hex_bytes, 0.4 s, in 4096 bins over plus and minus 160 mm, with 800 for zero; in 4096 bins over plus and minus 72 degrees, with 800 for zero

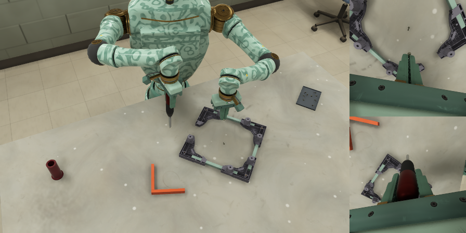R -17 833 809, 0 100 1, -46 -1 89, 32. L 206 944 830, 0 100 -1, -97 0 -23, 2. Base. Camera 1086, 0 75 66, 100 0 0

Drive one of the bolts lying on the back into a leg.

50967B9107FF800897FFF7AD7B27A88037FF778FED800800800
